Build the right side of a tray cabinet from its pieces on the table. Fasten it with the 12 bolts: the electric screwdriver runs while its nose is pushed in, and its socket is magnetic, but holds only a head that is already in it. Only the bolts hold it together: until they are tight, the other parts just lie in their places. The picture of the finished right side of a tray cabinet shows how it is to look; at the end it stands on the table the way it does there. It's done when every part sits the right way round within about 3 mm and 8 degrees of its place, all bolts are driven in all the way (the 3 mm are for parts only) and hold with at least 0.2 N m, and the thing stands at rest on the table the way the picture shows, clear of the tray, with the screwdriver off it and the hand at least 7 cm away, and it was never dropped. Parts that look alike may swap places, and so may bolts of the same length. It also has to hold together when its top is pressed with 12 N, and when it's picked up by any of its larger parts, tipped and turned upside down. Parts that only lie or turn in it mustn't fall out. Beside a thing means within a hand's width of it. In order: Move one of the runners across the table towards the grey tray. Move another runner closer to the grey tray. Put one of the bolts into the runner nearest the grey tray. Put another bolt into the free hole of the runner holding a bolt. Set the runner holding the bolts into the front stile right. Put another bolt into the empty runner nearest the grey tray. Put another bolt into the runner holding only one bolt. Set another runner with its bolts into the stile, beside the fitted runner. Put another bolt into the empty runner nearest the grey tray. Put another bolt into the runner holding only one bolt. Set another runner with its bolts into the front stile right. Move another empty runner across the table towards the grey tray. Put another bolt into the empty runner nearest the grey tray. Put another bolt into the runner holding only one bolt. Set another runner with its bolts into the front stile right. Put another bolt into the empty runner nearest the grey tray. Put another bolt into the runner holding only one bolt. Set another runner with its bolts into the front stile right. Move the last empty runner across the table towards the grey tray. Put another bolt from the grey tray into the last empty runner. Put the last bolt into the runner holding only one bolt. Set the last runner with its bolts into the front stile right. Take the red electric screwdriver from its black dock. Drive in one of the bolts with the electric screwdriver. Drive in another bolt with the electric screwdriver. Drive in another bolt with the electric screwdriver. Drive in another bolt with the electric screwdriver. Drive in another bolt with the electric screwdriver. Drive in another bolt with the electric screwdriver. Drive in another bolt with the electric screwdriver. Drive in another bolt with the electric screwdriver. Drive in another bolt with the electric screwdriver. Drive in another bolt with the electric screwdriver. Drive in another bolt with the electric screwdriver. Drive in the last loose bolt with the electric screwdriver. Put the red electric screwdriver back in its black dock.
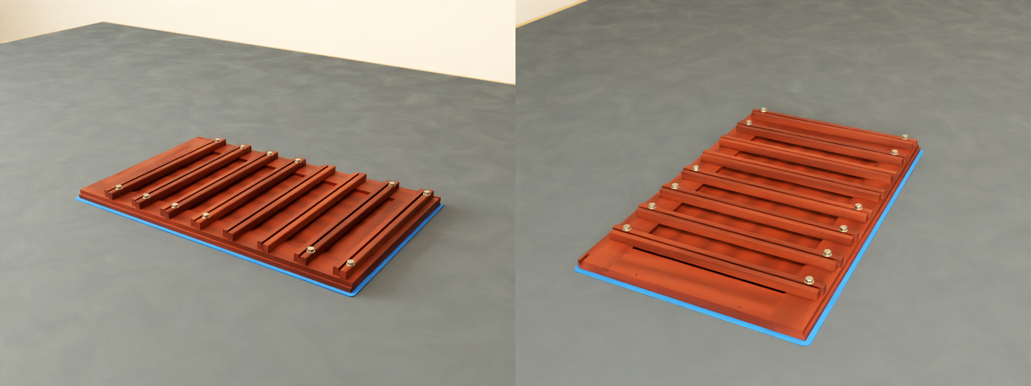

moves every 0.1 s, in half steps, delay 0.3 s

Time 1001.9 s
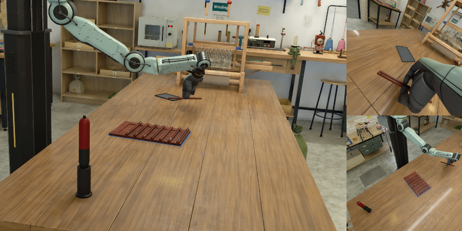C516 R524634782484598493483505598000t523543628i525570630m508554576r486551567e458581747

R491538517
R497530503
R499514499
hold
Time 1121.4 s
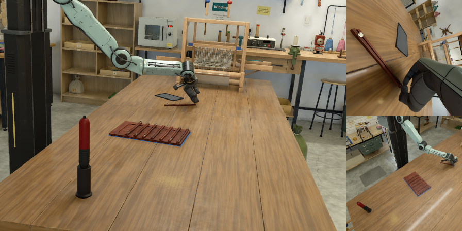C516 R541641800550586513475500597000t522547628i525566630m508552581r487549572e441578751

hold
hold
hold
hold
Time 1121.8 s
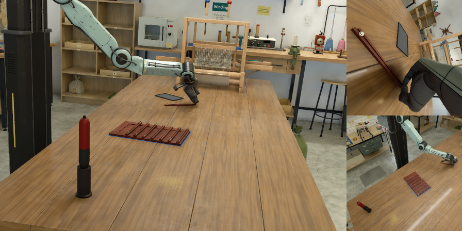C516 R541642800550586513475500597000t522547628i525566630m508552581r487549572e441578751

hold
hold
hold
R497500500504500493500
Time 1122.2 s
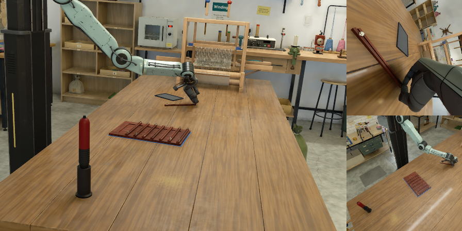C516 R541642800550586513475500597000t522547628i525566630m508552581r487549572e441578751

R494500497510500479500
R493502496512500469500
R494500497514502468500
R494500497513502471500t501502499
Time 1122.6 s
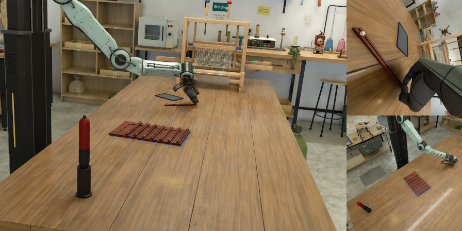C516 R541642800555582516475498597000t522547628i525566630m508552581r487549572e437582750

R494502497513502471500
R497504497513502471500
R496502498513502473500
R496502498508502473500
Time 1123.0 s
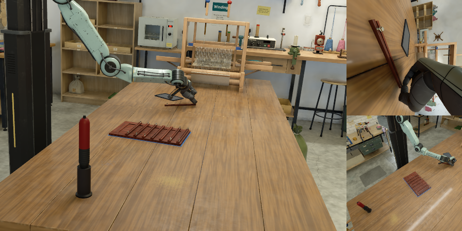C516 R541641800570568522475494597000t523547628i525566630m508552581r487549572e428588748

R494504500495502472500
R496502501488500476500
R497502503
hold
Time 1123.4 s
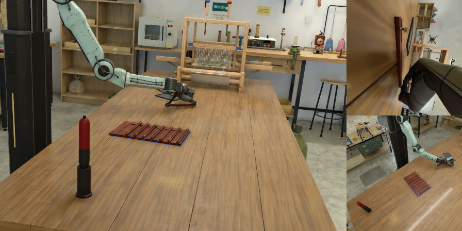C516 R540641799583550525476493597000t523547628i525566630m508552581r487549572e420593746

hold
hold
hold
Ri500498499
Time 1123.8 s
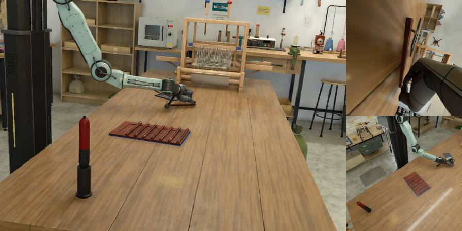C516 R540641800587545523475499597000t523547628i525566630m508552581r487549572e417595746

Rt500501500i500499500
Rt500499500i500501500
hold
Rt500498500i500501500
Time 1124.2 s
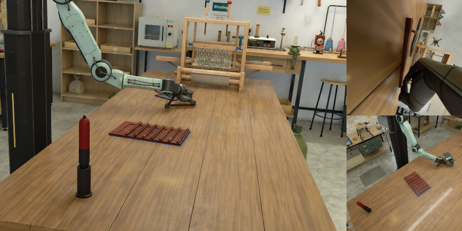C516 R540641800587545523475499597000t523547628i525566630m508552581r487549572e417595746

Rt500497500i500503500m500500501r500500501
Rm500499504r500499504
Rt499498500m500500506r500499505
Ri499501500m500500506r500499505
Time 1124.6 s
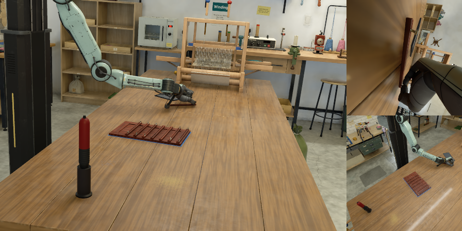C516 R540641800587545523475499597000t523545628i525568630m508552581r487549573e417595746

hold
Rt500499500m500500503r500500502
hold
Rr500500501
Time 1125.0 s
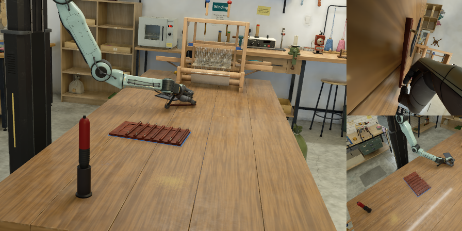C516 R540641800587545523475499597000t522543628i524570630m508552587r487548578e417595746

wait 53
R500498500
R497490500
R496478501i500501500
R494474503502504514500
R493478504503506533500t500499500i500501500
R490482504506508544500i500501500
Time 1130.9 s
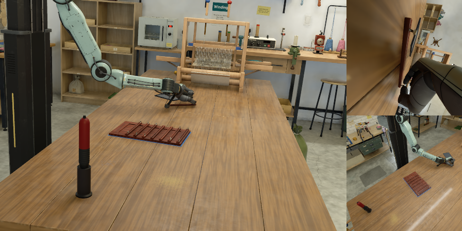C516 R540640800587545523475499597000t522542628i524570630m508552590r487548580e417595746

R487486504505512548500
R486490505503514552500t500499500i500501500
R486494505502518554500
R484498504500524552500t500498500i500501500
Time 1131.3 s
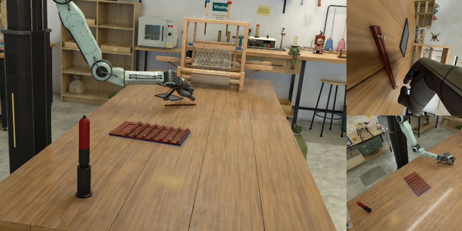C516 R537636800574565520481491598001t522542628i524572631m508552590r487548580e419594747

R484500504499528551500t500499500
R487498501496532548500t500498500i500501500
R486498500493534545500t500500501
R486498500493538542500t500499500i500501500
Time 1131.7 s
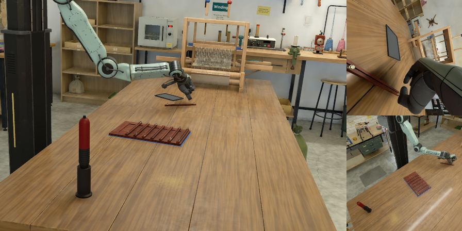C516 R533636801546588511502487599003t522540628i524573631m508552590r487548580e426589750

R489500500492540541500
R490500498491542537500t500498500i499501500
R490498498489544532500t500499500
R490498498489548529500t500498500i500502500
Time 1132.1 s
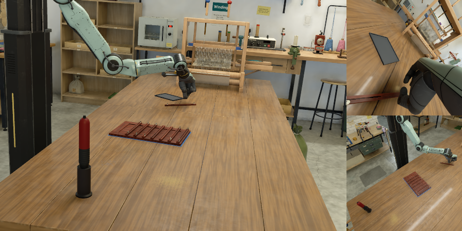C516 R528637800514599498532497595004t522539629i524573631m508552590r487548580e432585753

R493494498489550527500t500500501i500501500
R492494497488550522500t500499500i500501500
R494494494488552520500
R494492494488554517500
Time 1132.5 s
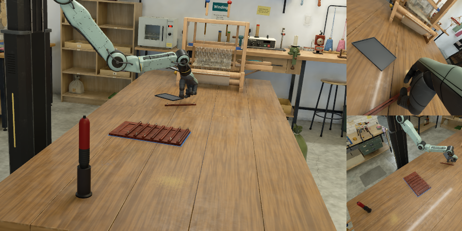C516 R526637799491599491557513581006t522538628i524574631m508552590r487548580e434583756

R493494496487554512500
R493496496487554507500t500499500i500501500
R494496494489554505500
R494498494489556503500
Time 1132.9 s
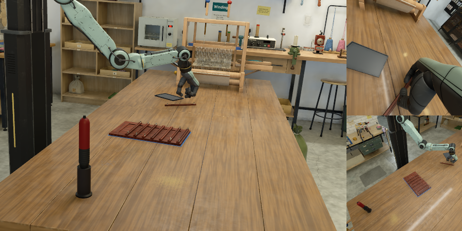C516 R523635798469595491583532546007t522537629i524575631m508552590r487548580e436580761

R494500494489556500500
R494502494489556497500
R494504494490554493500
R494504494490554490500
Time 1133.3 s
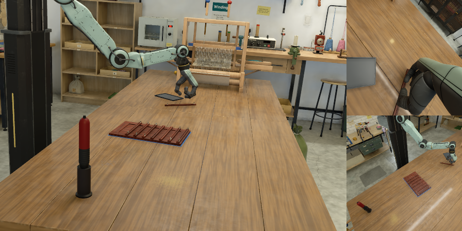C516 R522634797464593497593537510008t522537628i524576631m508552590r487548580e435581763

R496502493490554487500
R496500493490554484500
R493502493492554483500
R492500494492552480500
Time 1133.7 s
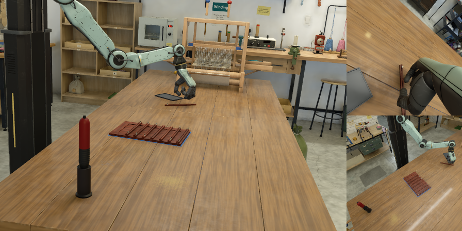C516 R521635795468595505589531468008t522537628i524576631m508552590r487548580e432582766

R494496494493552479500
R494492494494550476500
R493492493494550473500
R492496494495544474500
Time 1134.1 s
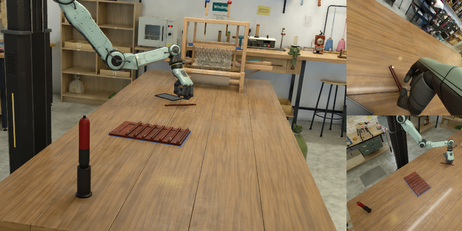C516 R520635794487599509568516429008t522537628i524576631m508552590r487548580e427584769

R494506494496534479500
R497518497497522489500
R500528500499510496500
R500524500
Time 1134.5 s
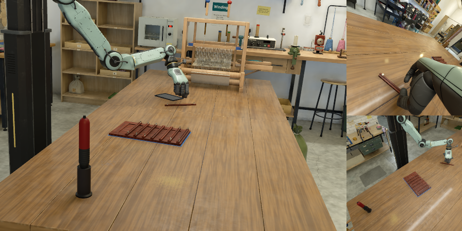C516 R520634792508599507544503410008t522537628i524576631m508552590r487548580e425585771

R500512500
R500502500
hold
hold
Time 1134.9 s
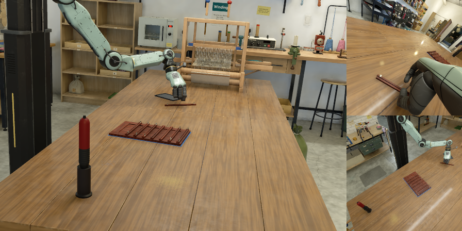C516 R520639792514599505534500406008t522537628i524576631m508552590r487548580e424585772

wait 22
R500504500
R501514499
R501522499
R501526501
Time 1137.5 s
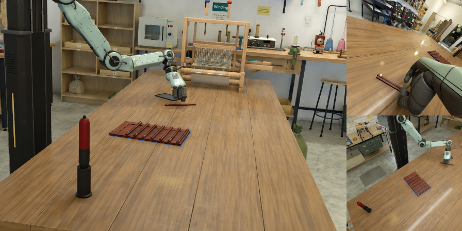C516 R520639792514599505535500406008t522537628i524576631m508552590r487548580e424585772

R501524501
R500520500
R499516499
hold
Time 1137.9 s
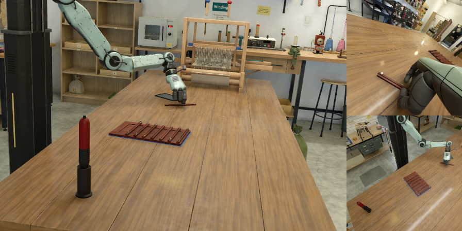C516 R520644792514599505534500406008t522537628i524576631m508552590r487548580e425585773

hold
hold
hold
hold
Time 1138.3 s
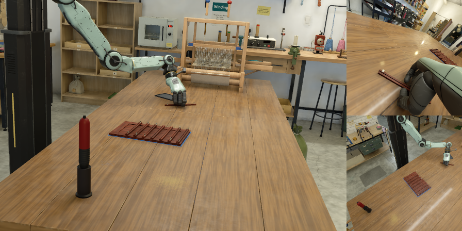C516 R520646792514599505534500406008t522537628i524576630m508552590r487548580e425585773

Rt500501500i500499500
hold
Rt500503499i500497499m500500499r500500499
R500502500t501505498i501495498m500499496r500500496
R500502500t501506498i501494498
Rm500500496r500500496
Rt500503499i500497499m500500496r500500497
Rt500503500m500500496r500500497
Ri500497499m500500496r500501497
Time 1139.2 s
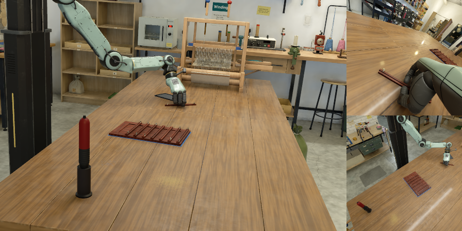C516 R520646792514599505535500406000t523542626i525571628m508551586r487548576e425585773

Rt500504499i501496499m500500496r500501497
Rm500500496r500501497
Rt500505499i501495499r500501497
Rm500501498r500501497
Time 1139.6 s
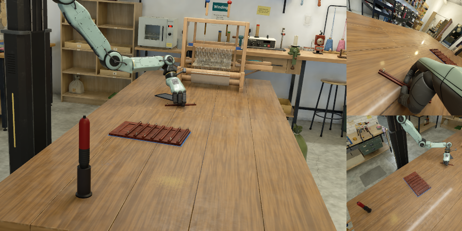C516 R520646792514599505534500406000t523543627i524570629m508552581r487549572e425585773

Rm500501498r500501498
R500500500t500506498i500494498m500502498r500502499
hold
R500500500r500501499
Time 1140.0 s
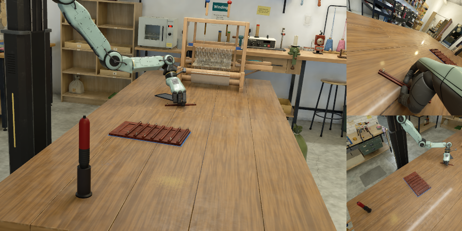C516 R520646792514599505534500406000t523543628i525570630m508552577r487550568e425585773

Ri501494497
R500498500
hold
R500498500
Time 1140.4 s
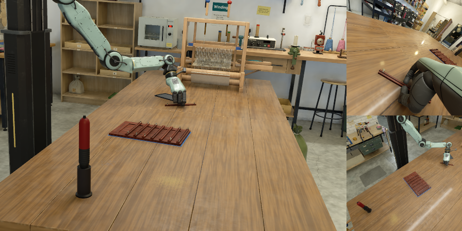C516 R520646792514599505534500406000t522543628i524570630m508554576r487552567e425585773

hold
hold
hold
hold
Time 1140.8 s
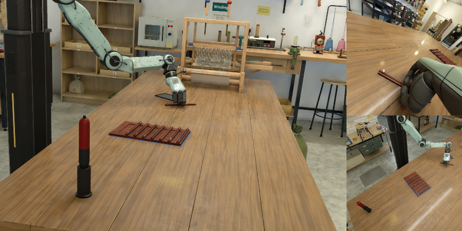C516 R520646792514599505534500406000t522543628i524570630m508554576r487552567e425585773

hold
hold
hold
hold
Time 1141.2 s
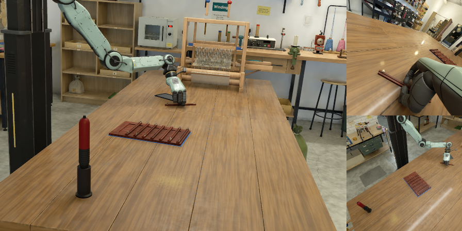C516 R520646792514599505534500406000t522543628i524570630m508554576r487552567e425585773

hold
hold
R500494500
R500482500
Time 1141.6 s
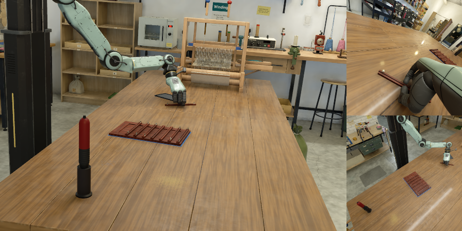C516 R520646792514599505534500406000t522543628i524570630m508554576r487552567e425585773

R497468497
R496458490500498500500
R496458482501498504500
R495466474503496509500
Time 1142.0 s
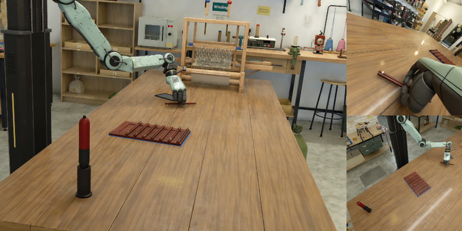C516 R520642792514599505535500406000t522543628i524570630m508554576r487552567e424585772

R494474467505494511500
R490482463505494511500
R488488462505496511500
R488492459505494511500
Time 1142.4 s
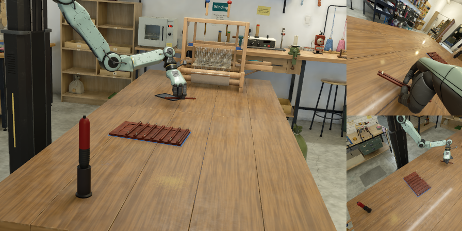C516 R519634786508599508538504407000t522543628i524570630m508554576r487552567e424587769

R488496459505494511500t501506497
R488500459505494509500
R487502460505494509500
R485502459507494510500
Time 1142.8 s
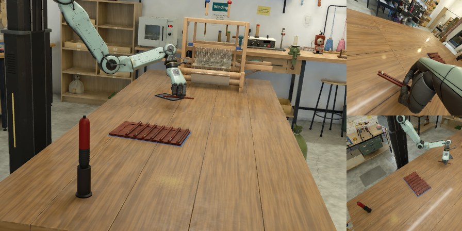C516 R516632779501599512541510409000t522543628i524570630m508554576r487552567e423589765

R485502459508492509500
R487502460507492507500
R485500459507492507500
R484500457507492507500
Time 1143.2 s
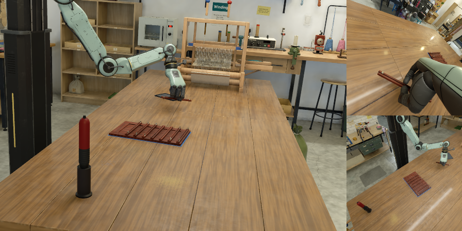C516 R513633769492598517545519413000t522543628i524570630m508554576r487552567e421592757

R484500460507494504500
R484498460507494504500
R483498459507492504500
R484498460507492504500
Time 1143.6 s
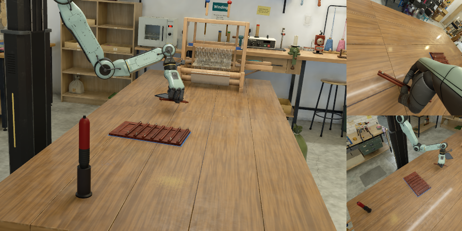C516 R509633760487597522549526417000t522543628i524570630m508554576r487552567e418594752

R484498460508492503500
R483498459508490503500
R483498459507490502500
R481498460507492502500
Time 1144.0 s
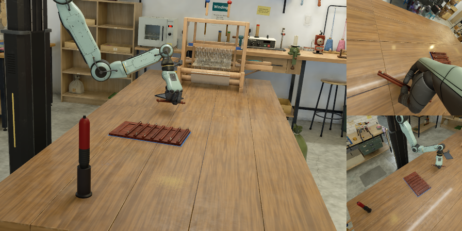C516 R505632751483595527553532421000t522543628i524570630m508554576r487552567e415596747

R481498460507492502500t501506498
R483498459506492500500
R481498460507490499500
R481498460507490499500
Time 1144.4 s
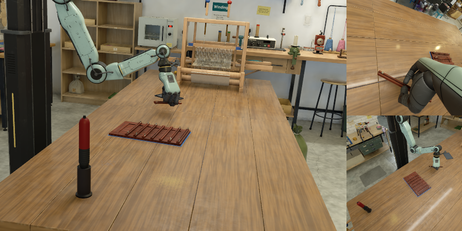C516 R501632742479593531558537427000t522543628i524570630m508554576r487552567e412598742

R481498460506492497500
R481500460506492497500
R480498461506490497500
R480496461506490497500
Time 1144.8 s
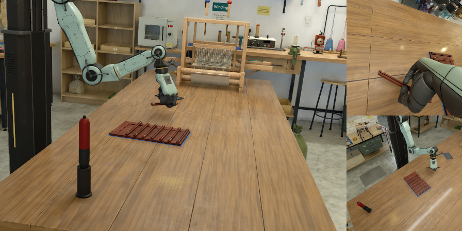C516 R497631734478591534563540434000t522543628i524570630m508554576r487552567e408599738

R480496461504492496500
R480496461504492496500
R478494463504490496500
R478494463503490494500
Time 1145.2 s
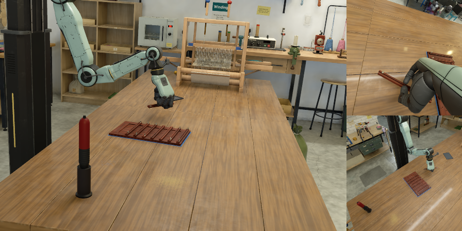C516 R493631726478591536568541439000t522543628i524570630m508554576r487552567e405600735

R478494463504492493500
R478494463504492493500
R478496463502492493500
R478496463502490493500
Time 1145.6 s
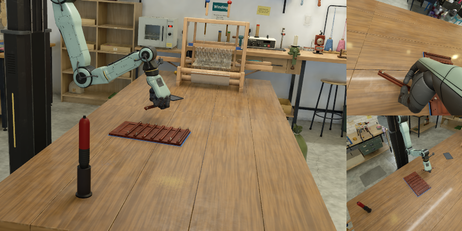C516 R489629718479590538574540446000t522543628i524570630m508554576r487552567e401601732

R477496464502490493500
R477494464500492492500
R477494464500492492500
R477496461500492492500
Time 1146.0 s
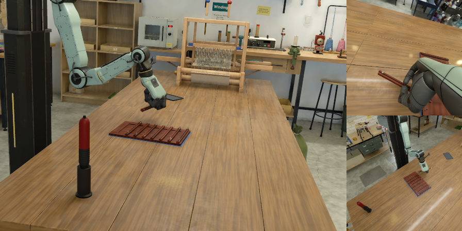C516 R484628710482591538580536452000t522543628i524570630m508554576r487552567e397602730

R477498464499492490500
R477498464499492490500
R477498464499492490500
R477498464496492490500
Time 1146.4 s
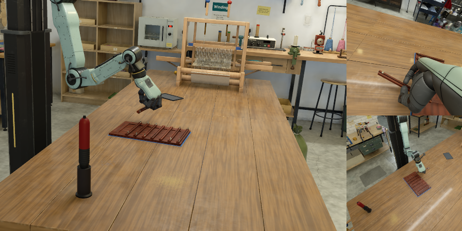C516 R479627700487592537586529458000t522543628i524570630m508554576r487552567e391603728

R477498467496492490500
R477498467496494490500
R475498465495494489500
R475500465495492489500
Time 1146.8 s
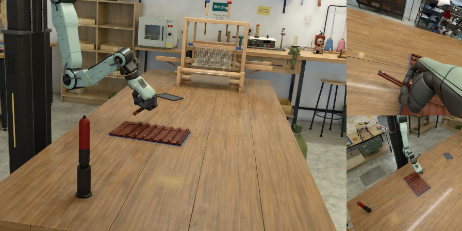C516 R475627693491593535590523462000t522543628i524570630m508554576r487552567e388604728

R475500465496492490500
R477502467495494489500
R477504467492494488500
R475506468492494488500
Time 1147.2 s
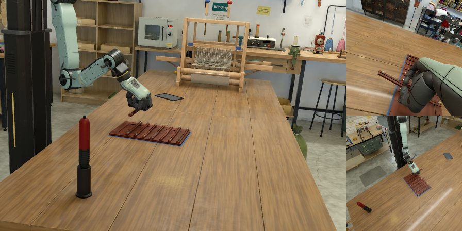C516 R469626685498595531594512468000t522543628i524570630m508554576r487552567e384605728

R477510470493494490500
R478516471492496491500
R478520471492496491500
R478524471490496490500
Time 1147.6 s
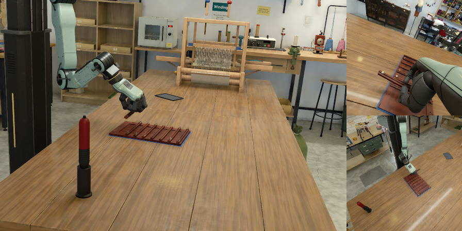C516 R465627678505596527596503471000t522543628i524570630m508554576r487552567e381605729

R479528475492496491500
R485534481493498493500t501506497
R490536487496498496500
R494532494
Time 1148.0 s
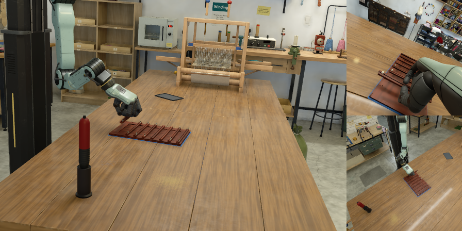C516 R460633671512597520597493475000t522543628i524570630m508554576r487552567e377606731

R499522499497500500500
hold
hold
hold
